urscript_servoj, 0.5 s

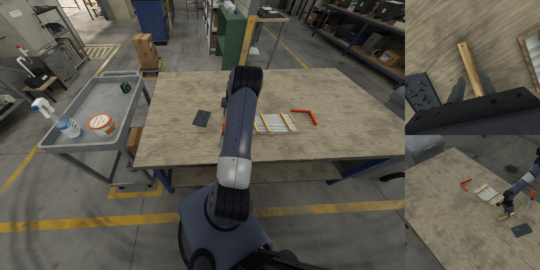R joints 33 57 61 0 62 3, 540 -314 41, 0 0 -100, -60 -80 0, 37. Torso joints 430. Base. Camera 9 121 688, 55 -25 -80, -42 -91 0
servoj([0.5821, 0.9951, 1.0605, 0.0038, 1.0829, 0.0534])
rq_move(169)
set_torso([0.430])
set_base([0.000, 0.000, 0.0000])

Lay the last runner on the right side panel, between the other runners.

servoj([0.5815, 1.0449, 1.0620, 0.0037, 1.0325, 0.0626])
